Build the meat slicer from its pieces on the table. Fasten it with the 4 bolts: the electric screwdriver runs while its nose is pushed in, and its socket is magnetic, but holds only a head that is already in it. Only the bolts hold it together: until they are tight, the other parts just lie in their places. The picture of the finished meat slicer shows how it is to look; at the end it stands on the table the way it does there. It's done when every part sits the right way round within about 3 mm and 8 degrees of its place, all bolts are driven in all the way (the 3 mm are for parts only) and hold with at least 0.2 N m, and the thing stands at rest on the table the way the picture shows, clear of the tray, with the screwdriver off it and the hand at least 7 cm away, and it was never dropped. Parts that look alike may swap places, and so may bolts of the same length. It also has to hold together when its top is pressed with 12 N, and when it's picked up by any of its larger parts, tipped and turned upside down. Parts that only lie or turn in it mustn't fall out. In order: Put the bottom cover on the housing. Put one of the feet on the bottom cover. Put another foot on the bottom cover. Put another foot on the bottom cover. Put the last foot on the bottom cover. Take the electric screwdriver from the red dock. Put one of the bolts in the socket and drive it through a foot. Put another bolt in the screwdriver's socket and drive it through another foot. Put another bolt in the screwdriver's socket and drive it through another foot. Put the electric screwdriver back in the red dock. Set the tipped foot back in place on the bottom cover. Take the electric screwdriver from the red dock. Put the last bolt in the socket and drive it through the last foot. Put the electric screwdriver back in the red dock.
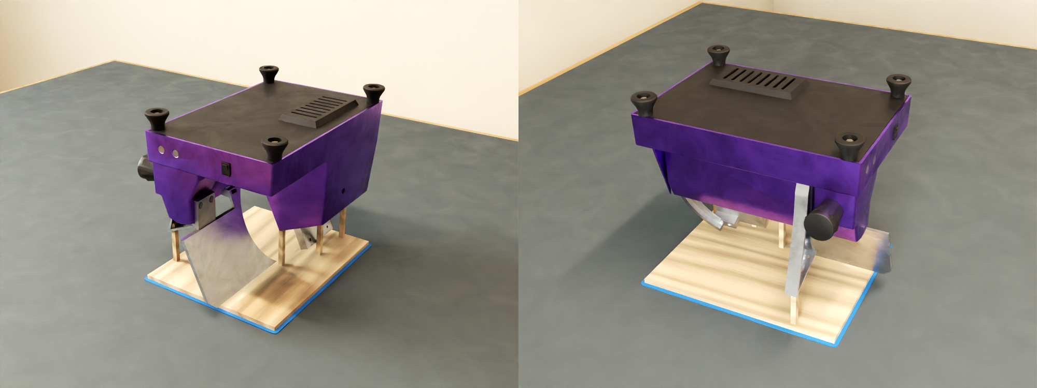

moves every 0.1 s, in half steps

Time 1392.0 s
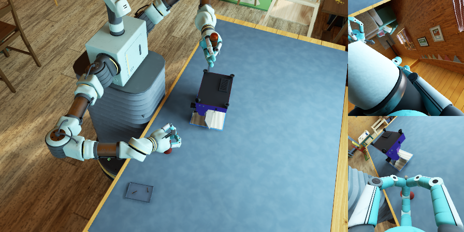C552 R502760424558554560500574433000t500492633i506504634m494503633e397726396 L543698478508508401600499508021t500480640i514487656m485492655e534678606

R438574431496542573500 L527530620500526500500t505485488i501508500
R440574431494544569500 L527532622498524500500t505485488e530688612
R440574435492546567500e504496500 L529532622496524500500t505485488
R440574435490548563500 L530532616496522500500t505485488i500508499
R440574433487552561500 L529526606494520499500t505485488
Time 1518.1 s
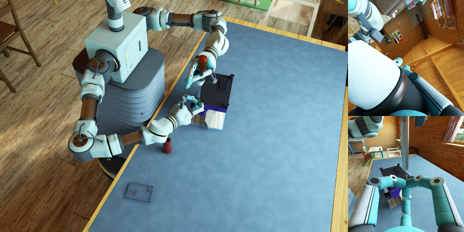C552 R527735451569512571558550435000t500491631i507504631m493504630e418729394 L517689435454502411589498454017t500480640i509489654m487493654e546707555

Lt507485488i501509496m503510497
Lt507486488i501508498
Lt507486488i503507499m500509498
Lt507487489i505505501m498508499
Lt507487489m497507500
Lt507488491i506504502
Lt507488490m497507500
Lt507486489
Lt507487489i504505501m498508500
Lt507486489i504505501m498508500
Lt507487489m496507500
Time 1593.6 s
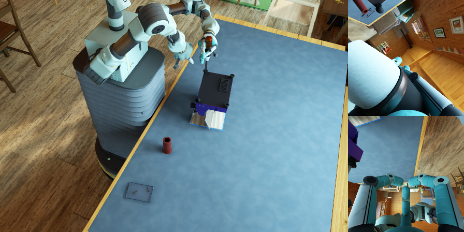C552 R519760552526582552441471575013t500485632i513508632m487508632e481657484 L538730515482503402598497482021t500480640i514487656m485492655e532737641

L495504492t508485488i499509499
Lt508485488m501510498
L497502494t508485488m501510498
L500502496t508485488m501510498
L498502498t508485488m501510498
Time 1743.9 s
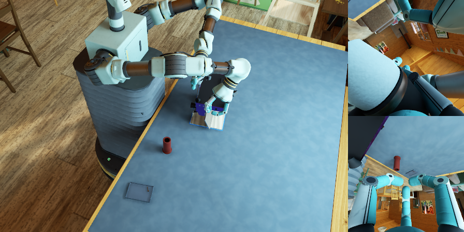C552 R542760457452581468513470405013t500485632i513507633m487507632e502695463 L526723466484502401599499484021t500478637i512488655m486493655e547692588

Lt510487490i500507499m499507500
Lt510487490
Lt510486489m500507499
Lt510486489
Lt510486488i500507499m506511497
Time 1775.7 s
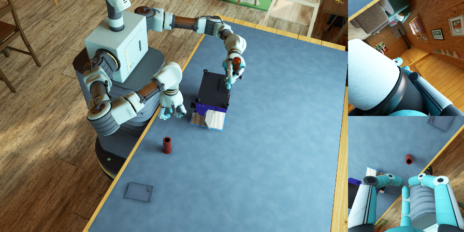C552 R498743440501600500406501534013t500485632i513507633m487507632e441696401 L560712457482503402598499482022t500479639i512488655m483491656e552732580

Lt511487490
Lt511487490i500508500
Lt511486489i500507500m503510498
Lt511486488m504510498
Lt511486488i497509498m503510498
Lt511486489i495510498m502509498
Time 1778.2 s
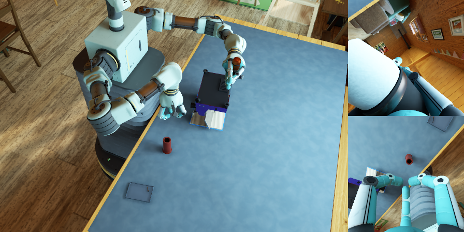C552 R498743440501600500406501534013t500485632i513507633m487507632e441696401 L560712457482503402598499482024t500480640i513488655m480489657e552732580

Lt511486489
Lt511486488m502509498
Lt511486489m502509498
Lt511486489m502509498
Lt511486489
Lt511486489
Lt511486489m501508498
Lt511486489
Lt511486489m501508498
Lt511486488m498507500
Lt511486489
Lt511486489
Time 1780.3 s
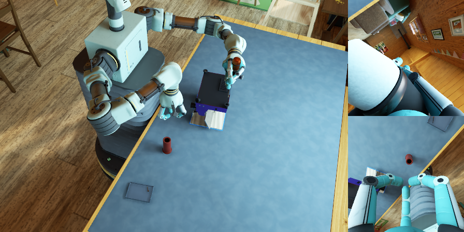C552 R498743440501600500406501534013t500485632i513507633m487507632e441696401 L560712457482503402598499482019t500480639i512488655m486493655e552732580

Lt511486489i501507500
Lt511487489m498507500
Lt511487490i501507500
Lt511487490
Lt511487490m499507499
Lt511486489i500508499m499507499
Lt511486488i498509499m500508499
Lt511486488i500508499m502509498
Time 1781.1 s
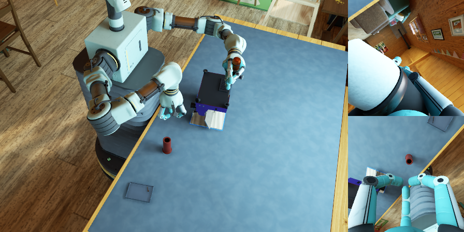C552 R498743440501600500406501534013t500485632i513507633m487507632e441696401 L560712457482503402598499482025t500479638i515486656m482490656e552732580

Lt511486489
Lt511486489m503509498
Lt511486489i497510498
Lt511487489i498509498m501508499
Lt511486488i497510498
Lt511486489i499509498
Lt511487490i497510497
Lt511486489i499509497
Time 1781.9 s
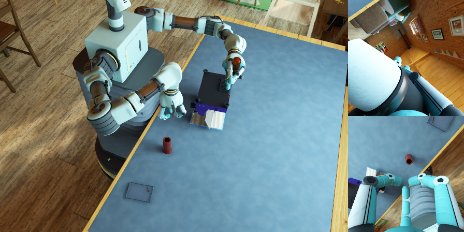C552 R498743440501600500406501534013t500485632i513507633m487507632e441696401 L560712457482503402598499482022t500480639i514487656m484492656e552732580

Lt511487489i497510497
Lt511486488i500508497
Lt511487489i500507497
Lt511488490i500507497
Lt511488491i503505499
Lt511488491
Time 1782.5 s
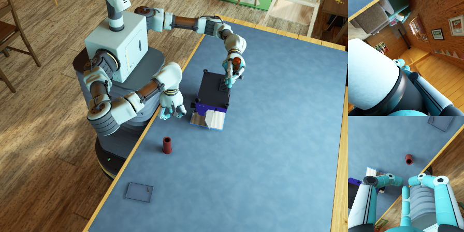C552 R498743440501600500406501534013t500485632i513507633m487507632e441696401 L560712457482503402598499482018t500478637i507492651m484492656e552732580

Lt511488491i506503502
Lt511486489i504504502
Lt511487489i506503502
Lt511486489i502505501
Lt511486489i502505501m501508498
Lt511487490
Lt511487489i500506500m501508498
Lt511486489
Lt511486489i500506500m500508498
Lt511487490i501505500m500508498
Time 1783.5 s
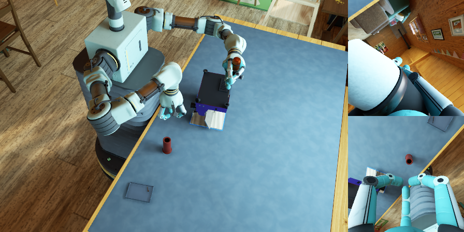C552 R498743440501600500406501534013t500485632i513507633m487507632e441696401 L560712457482503402598499482018t500480640i514487656m489494653e552732580

Lt511487489m500508498
Lt511486489m499507499
Lt511487489i499507499
Lt511487490m498506500
Lt511486489m498506500
Lt511487490m498506500
Lt511486489
Lt511486489m498506500
Lt511486489m498506500
Lt511486488i499507499m497506500
Lt511486488m497506500
Lt511486489
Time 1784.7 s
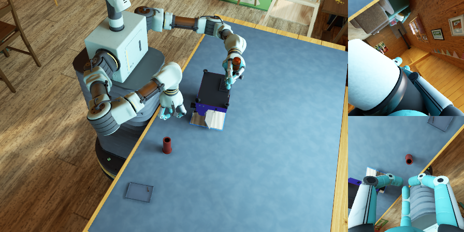C552 R498743440501600500406501534013t500485632i513507633m487507632e441696401 L560712457482503402598499482022t500478638i512488655m484492656e552732580

Lt511487490i500507500
Lt511487489m500507499
Lt511486489
Lt511487489m501508499
Lt511487490m501508499
Lt511487489i495510498m502508499
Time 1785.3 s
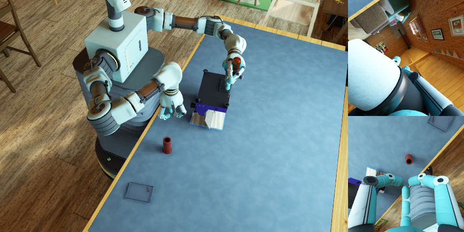C552 R498743440501600500406501534013t500485632i513507633m487507632e441696401 L560712457482503402598499482026t500479638i516485657m482491656e552732580

Lt511486489m501508499
Lt511486489m501508499
Lt511487490
Lt511486489m503509498
Lt511486488i498508498
Lt511486489m503509498
Lt511486489i499508498m504509498
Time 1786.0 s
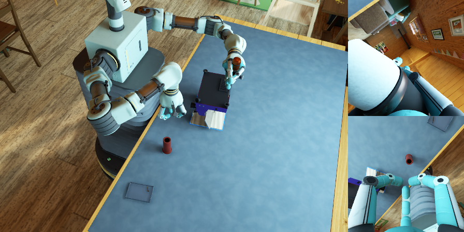C552 R498743440501600500406501534013t500485632i513507633m487507632e441696401 L560712457482503402598499482021t500479639i511488655m484491656e552732580

Lt511486489m504509498
Lt511486489
Lt511486489
Lt511486489i502506500
Lt511486489
Lt511486488m501508498
Lt511486489i501507500
Lt511486489i501507500
Lt511487489
Lt511486489m500508499
Lt511487489
Lt511487490m499507499
Lt511487490m498507499
Lt511487490
Lt511486489
Lt511486488m499507499
Lt511486489
Lt511487489
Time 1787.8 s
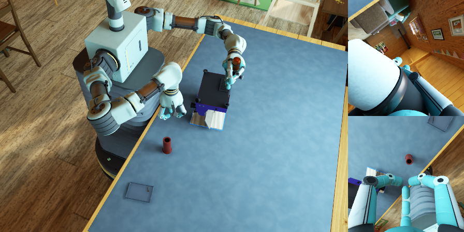C552 R498743440501600500406501534013t500485632i513507633m487507632e441696401 L560712457482503402598499482020t500479638i513488655m487493654e552732580

Lt511487490
R500496504500502500500 Lt511487490
R505498510502504498500 Lt511487490m498507500
R512498519502510496500 Lt511486489
R523502532503518492500 Lt511486488m497507500
R532504545505526490500 Lt511486488m497506500
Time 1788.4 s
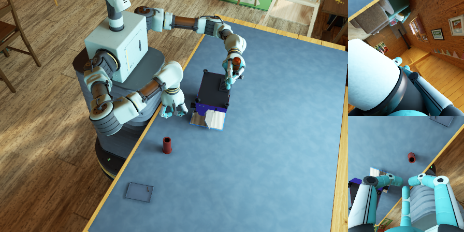C552 R500743442503600501408502539013t500485632i513507633m487507632e443697401 L560712457482503402598499482021t500480639i513488655m485492656e552732580

R543506554507534487500 Lt511486489
R550506562509540485500 Lt511487490
R552506568511542483500 Lt511487489
R555506571513544483500 Lt511486489m499508499
R555508571513544483500 Lt511487489m500508499
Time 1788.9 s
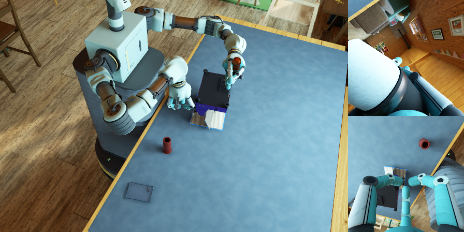C552 R512745456515599505424508564013t500485632i513507633m487507632e453701404 L560712457482503402598499482023t500479639i513488655m482491656e552732580

R553508572515544483500 Lt511487490
R554510569517544484500 Lt511486489m501508499
R554510569517544484500 Lt511487490
R556510569519544484500 Lt511486489m501508499
R554510569519544484500 Lt511486488m501509499
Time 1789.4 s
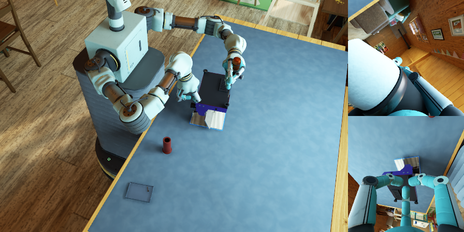C552 R524748470528596509448507585013t500485632i513507633m487507632e466706409 L560712457482503402598499482024t500480640i513488655m480489657e552732580

R554508569521542486500 Lt511486489i499508499
R552510570521542486500 Lt511486489m503510498
R552510570523542486500 L496498500t511486489m504510498
R552512570523542486500 L496500500t511486489m505511497
R553512572525540488500 L496504500t511486489m505511497
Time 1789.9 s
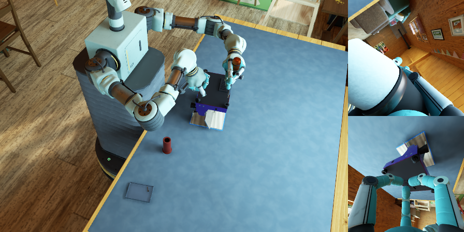C552 R536750484540591514476496597013t500485632i513507633m487507632e477713416 L560712457482503402598499482022t500480640i513488655m482490656e552732580

R555512571525540488500 L496510500t511486488m505511497
R555512571527540488500 L496518500t511486489m505511497
R554514567527538488500 L496526502t511486489m502510497
R552516562525534490500 L496530502t511486489m504511496
R549520552523530490500 L496528502t511486488m502510497
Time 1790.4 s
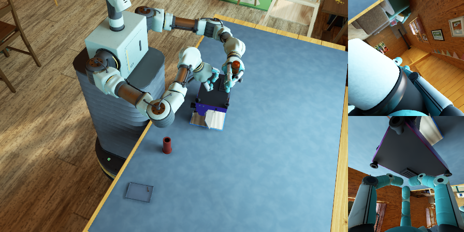C552 R547754497550585518501479598013t500485632i513507633m487507632e487721426 L560717457482503402598499482020t500480640i513488655m486492655e552735581

R544522542517522492500 L496524500t511486489m501509496
R539520531514516495500 L496520500t511486489m499508497
R534518521 L496514500t511487490m498507498
R531514513 L496510500t511487489m495505500
R529512509 L496506500t511486489m494504501
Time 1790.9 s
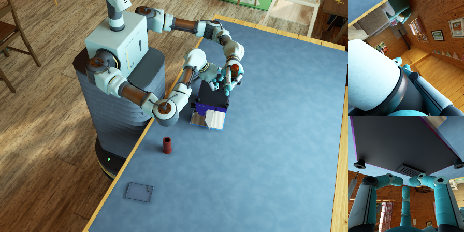C552 R556758503554582519509472595013t500485632i513507633m487507632e492728432 L560722457482502402598499482018t500479638i512488655m489495652e551738581

R527508510 Lt511487489m493504501
R521506508 L496500500t511487490i500508500m494504501
R512502505 Lt511487490m494504501
Lt511487490m494504501
R500498502 Lt511486489
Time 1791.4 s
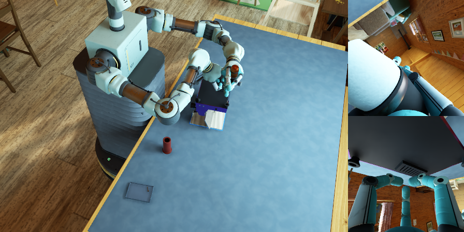C552 R560759504554582519509472595013t500485632i513507633m487507632e494729435 L560723457482502402598499482022t500480640i515486656m484493654e551739581

Lt511486488m496505501
Lt511486489i497510498m497505501
Lt511487489m499506500
Lt511487490m503508498
Lt511487490
Lt511487490m503508498
